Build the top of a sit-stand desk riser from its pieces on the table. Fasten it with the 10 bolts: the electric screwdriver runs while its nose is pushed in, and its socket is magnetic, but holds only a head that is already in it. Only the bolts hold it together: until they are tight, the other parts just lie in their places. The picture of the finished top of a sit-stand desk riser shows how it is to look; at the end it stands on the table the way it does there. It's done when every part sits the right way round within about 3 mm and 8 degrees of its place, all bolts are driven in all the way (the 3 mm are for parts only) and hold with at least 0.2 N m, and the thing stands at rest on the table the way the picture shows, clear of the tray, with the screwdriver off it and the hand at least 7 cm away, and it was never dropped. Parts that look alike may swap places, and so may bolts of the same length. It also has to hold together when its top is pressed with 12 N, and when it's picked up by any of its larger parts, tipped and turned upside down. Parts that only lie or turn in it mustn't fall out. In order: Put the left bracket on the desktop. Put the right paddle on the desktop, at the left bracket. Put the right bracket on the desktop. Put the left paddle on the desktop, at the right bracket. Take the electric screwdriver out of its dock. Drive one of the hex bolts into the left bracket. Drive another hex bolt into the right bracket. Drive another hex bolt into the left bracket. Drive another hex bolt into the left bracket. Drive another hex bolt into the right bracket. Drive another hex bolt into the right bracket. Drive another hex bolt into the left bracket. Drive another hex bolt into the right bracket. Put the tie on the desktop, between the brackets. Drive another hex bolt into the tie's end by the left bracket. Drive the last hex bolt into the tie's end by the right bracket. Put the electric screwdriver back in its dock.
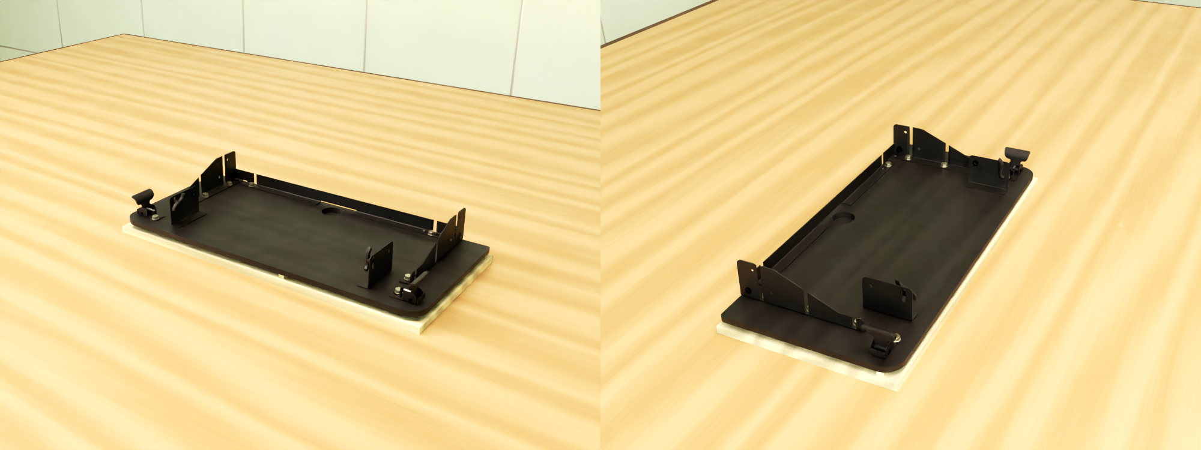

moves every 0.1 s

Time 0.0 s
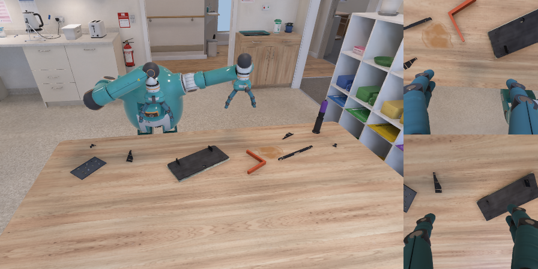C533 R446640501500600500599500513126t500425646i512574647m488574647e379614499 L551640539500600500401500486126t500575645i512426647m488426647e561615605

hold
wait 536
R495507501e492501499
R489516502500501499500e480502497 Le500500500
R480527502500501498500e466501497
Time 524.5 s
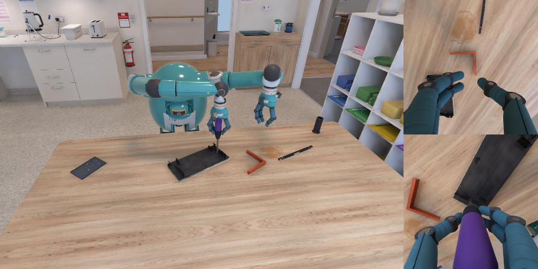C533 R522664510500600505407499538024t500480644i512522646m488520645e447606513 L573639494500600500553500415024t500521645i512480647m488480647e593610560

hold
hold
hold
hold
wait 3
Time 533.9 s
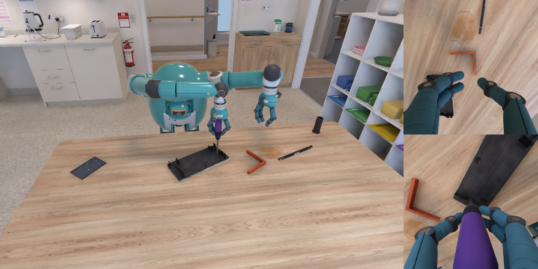C533 R522664510500600504407499538024t500480644i512522646m488520645e447606513 L573639494500600500553500415024t500521645i512480647m488480647e593610561

hold
hold
hold
hold
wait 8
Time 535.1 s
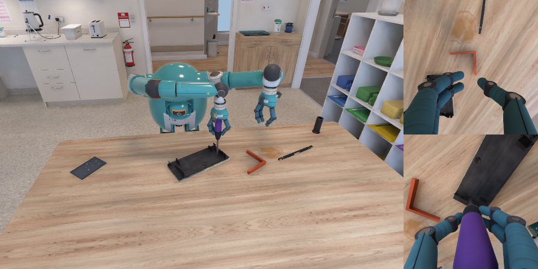C533 R522664510500600504407499538024t500480644i512522646m488520645e447606513 L573639494500600500553500415024t500521645i512480647m488480647e593610561

hold
hold
hold
hold
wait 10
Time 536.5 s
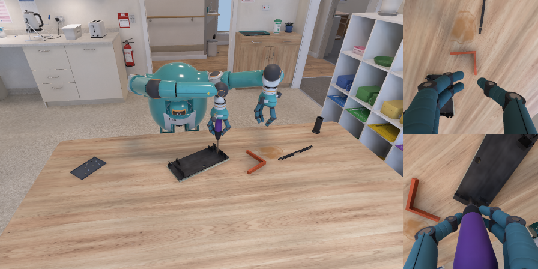C533 R522664510500600504407499538024t500480644i512522646m488520645e447606513 L573639494500600500553500415024t500521645i512480647m488480647e593610561

hold
hold
hold
hold
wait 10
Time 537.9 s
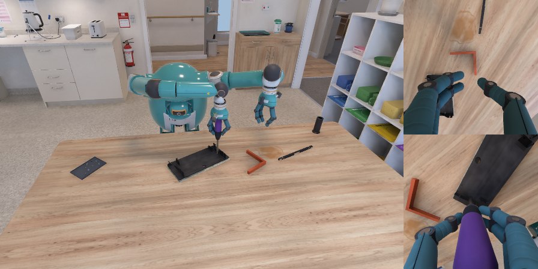C533 R522664510500600504407499538024t500480644i512522646m488520645e447606513 L573639494500600500553500415024t500521645i512480647m488480647e593610561

hold
hold
hold
hold
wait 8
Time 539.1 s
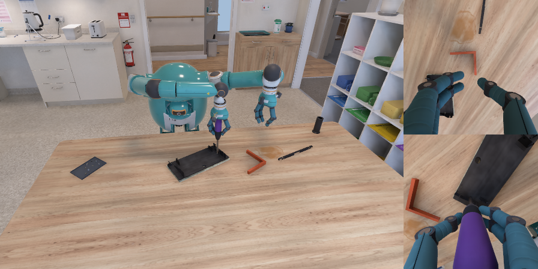C533 R522664510500600504407499538024t500480644i512522646m488520645e447606513 L573639494500600500553500415024t500521645i512480647m488480647e593610561

hold
hold
hold
hold
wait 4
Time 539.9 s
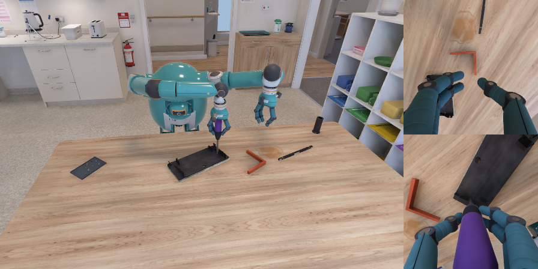C533 R522664510500600504407499538024t500480644i512522646m488520645e447606513 L573639494500600500553500415024t500521645i512480647m488480647e593610561

hold
hold
hold
hold
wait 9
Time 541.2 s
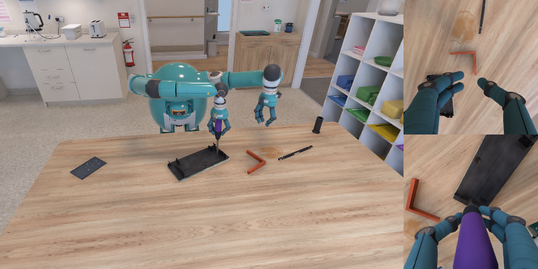C533 R522664510500600504407499538024t500480644i512522646m488520645e447606513 L573639494500600500553500415024t500521645i512480647m488480647e593610561

hold
hold
hold
hold
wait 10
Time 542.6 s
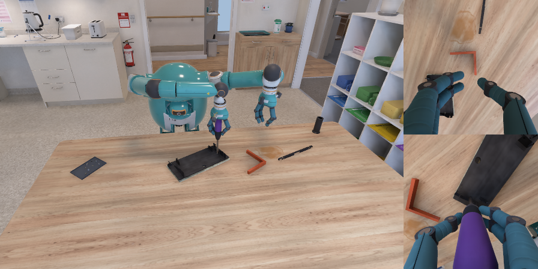C533 R522664510500600504407499538024t500480644i512522646m488520645e447606513 L573639494500600500553500415024t500521645i512480647m488480647e593610561

hold
hold
hold
hold
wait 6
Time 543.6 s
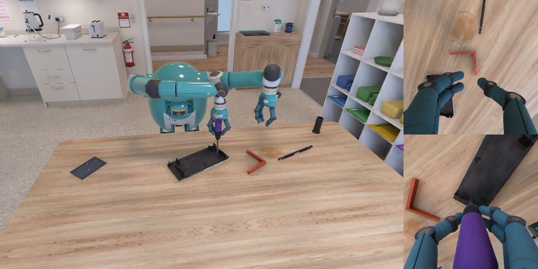C533 R522664510500600504407499538024t500480644i512522646m488520645e447606513 L573639494500600500553500415024t500521645i512480647m488480647e593610561

hold
hold
hold
hold
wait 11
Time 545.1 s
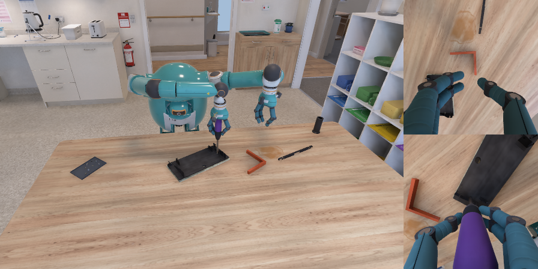C533 R522664510500600504407499538024t500480644i512522646m488520645e447606513 L573639494500600500553500415024t500521645i512480647m488480647e593610561

hold
hold
hold
hold
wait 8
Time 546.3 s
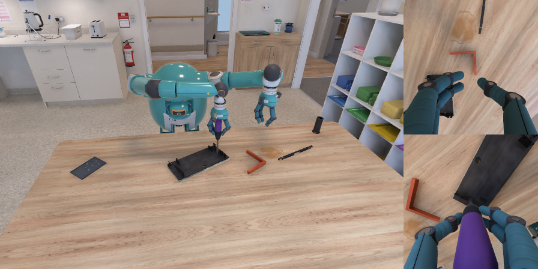C533 R522664510500600504407499538024t500480644i512522646m488520645e447606513 L573639494500600500553500415024t500521645i512480647m488480647e593610561

hold
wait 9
Rt500527486
hold
hold
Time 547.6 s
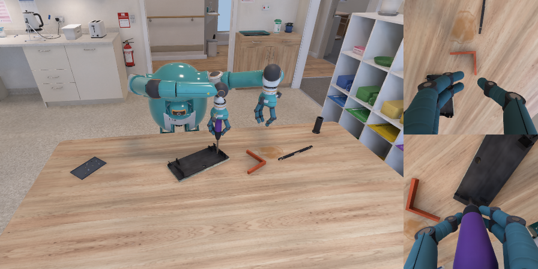C533 R522664510500600504407499538024t500480644i512522646m488520645e447606513 L573639494500600500553500415024t500521645i512480647m488480647e593610561

hold
hold
hold
hold
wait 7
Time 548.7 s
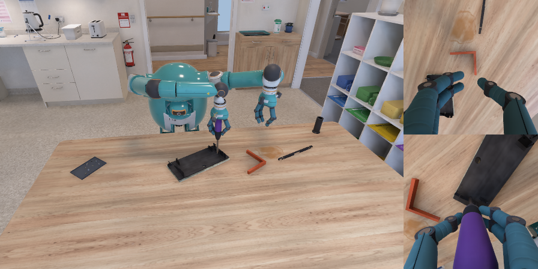C533 R522664510500600504407499538024t500480644i512522646m488520645e447606513 L573639494500600500553500415024t500521645i512480647m488480647e593610561

hold
hold
hold
hold
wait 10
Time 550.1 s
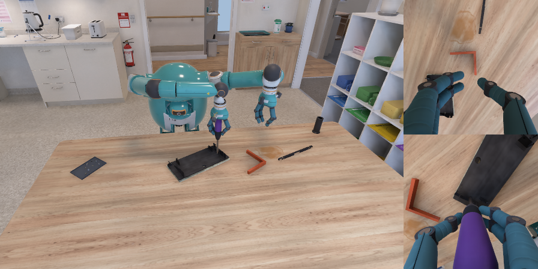C533 R522664510500600504407499538024t500480644i512522646m488520645e447606513 L573639494500600500553500415024t500521645i512480647m488480647e593610561

hold
hold
hold
hold
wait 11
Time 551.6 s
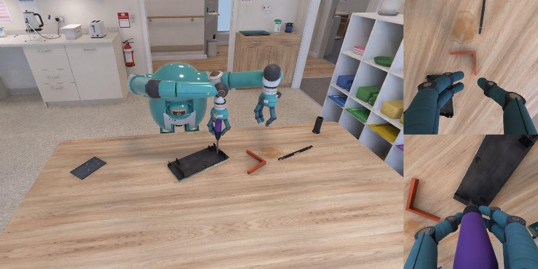C533 R522664510500600504407499538024t500480644i512522646m488520645e447606513 L573639494500600500553500415024t500521645i512480647m488480647e593610561

hold
hold
hold
hold
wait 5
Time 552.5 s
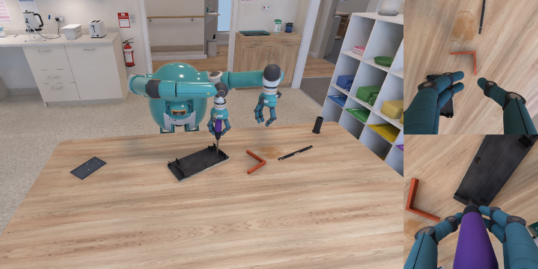C533 R522664510500600504407499538024t500480644i512522646m488520645e447606513 L573639494500600500553500415024t500521645i512480647m488480647e593610561

hold
hold
hold
hold
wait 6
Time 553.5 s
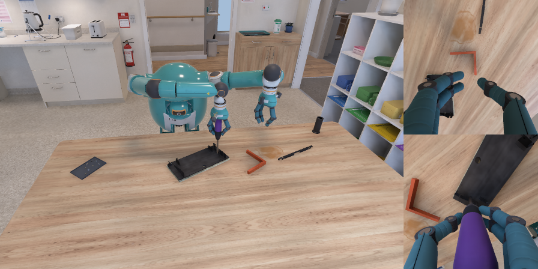C533 R522664510500600504407499538024t500480644i512522646m488520645e447606513 L573639494500600500553500415024t500521645i512480647m488480647e593610561

hold
hold
hold
hold
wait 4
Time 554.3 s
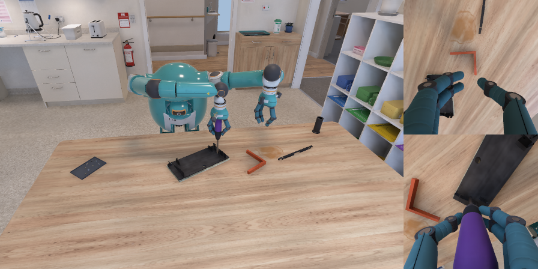C533 R522664510500600504407499538024t500480644i512522646m488520645e447606513 L573639494500600500553500415024t500521645i512480647m488480647e593610561

hold
hold
hold
hold
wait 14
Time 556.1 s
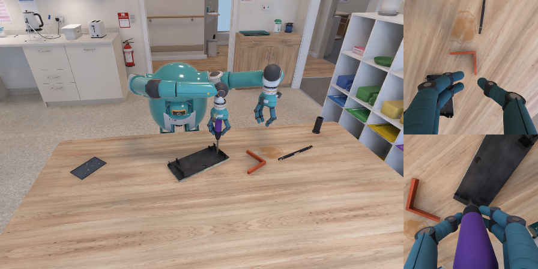C533 R522664510500600504407499538024t500480644i512522646m488520645e447606513 L573639494500600500553500415024t500521645i512480647m488480647e593610561

hold
hold
hold
hold
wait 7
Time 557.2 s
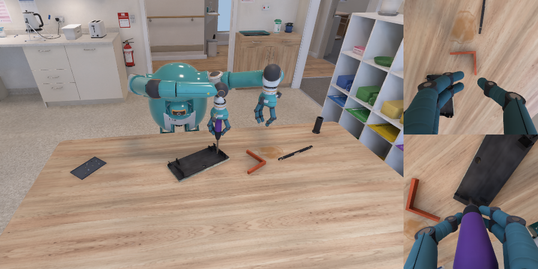C533 R522664510500600504407499538024t500480644i512522646m488520645e447606513 L573639494500600500553500415024t500521645i512480647m488480647e593610561

hold
hold
hold
hold
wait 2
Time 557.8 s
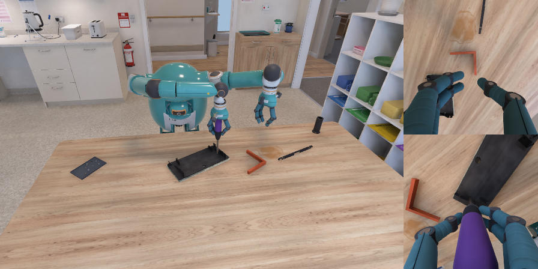C533 R522664510500600504407499538024t500480644i512522646m488520645e447606513 L573639494500600500553500415024t500521645i512480647m488480647e593610561

hold
hold
hold
hold
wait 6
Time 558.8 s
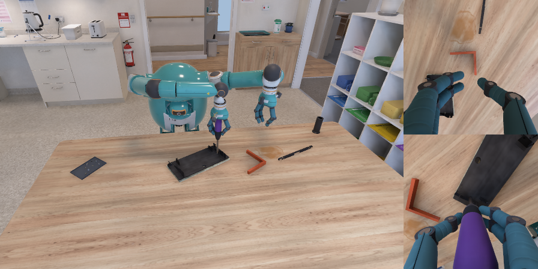C533 R522664510500600504407499538024t500480644i512522646m488520645e447606513 L573639494500600500553500415024t500521645i512480647m488480647e593610561

hold
hold
hold
hold
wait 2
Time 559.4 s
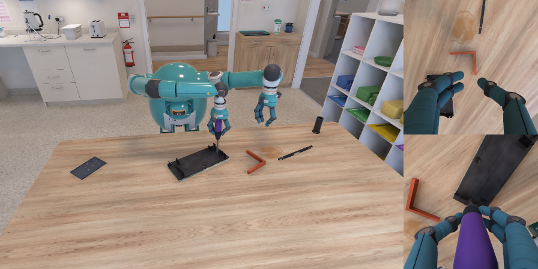C533 R522664510500600504407499538024t500480644i512522646m488520645e447606513 L573639494500600500553500415024t500521645i512480647m488480647e593610561

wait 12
Rt500527487
hold
hold
hold
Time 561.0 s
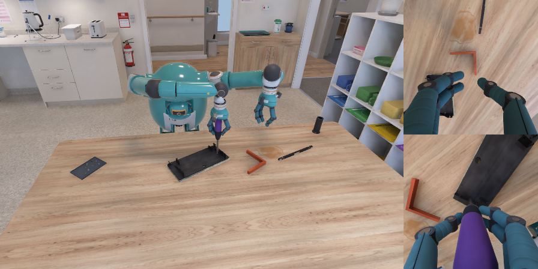C533 R522664510500600504407499538024t500480644i512522646m488520645e447606513 L573639494500600500553500415024t500521645i512480647m488480647e593610561

hold
hold
hold
hold
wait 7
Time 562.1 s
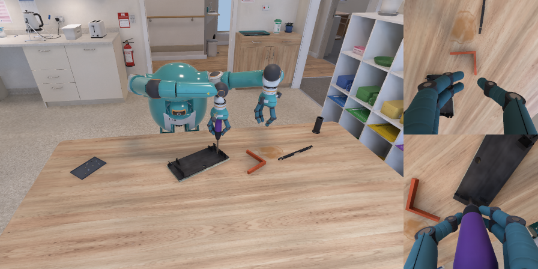C533 R522664510500600504407499538024t500480644i512522646m488520645e447606513 L573639494500600500553500415024t500521645i512480647m488480647e593610561

hold
hold
hold
hold
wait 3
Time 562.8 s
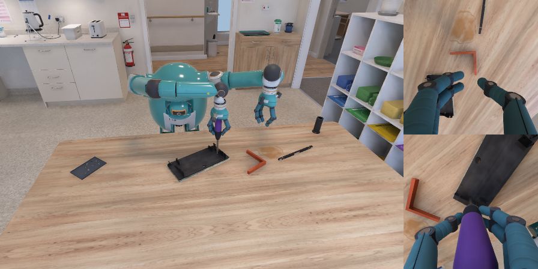C533 R522664510500600504407499538024t500480644i512522646m488520645e447606513 L573639494500600500553500415024t500521645i512480647m488480647e593610561

hold
hold
hold
hold
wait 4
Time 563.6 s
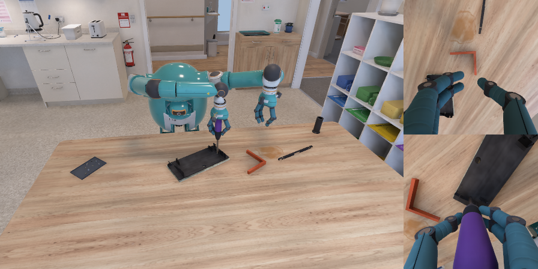C533 R522664510500600504407499538024t500480644i512522646m488520645e447606513 L573639494500600500553500415024t500521645i512480647m488480647e593610561

hold
hold
hold
hold
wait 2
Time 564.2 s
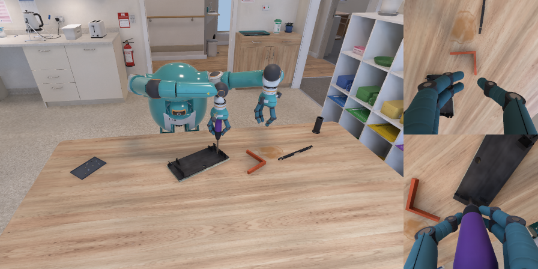C533 R522664510500600504407499538024t500480644i512522646m488520645e447606513 L573639494500600500553500415024t500521645i512480647m488480647e593610561

hold
hold
hold
hold
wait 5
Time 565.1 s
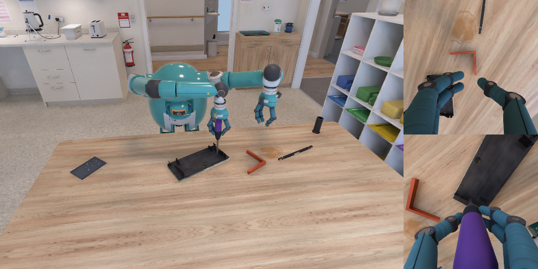C533 R522664510500600504407499538024t500480644i512522646m488520645e447606513 L573639494500600500553500415024t500521645i512480647m488480647e593610561

hold
hold
hold
hold
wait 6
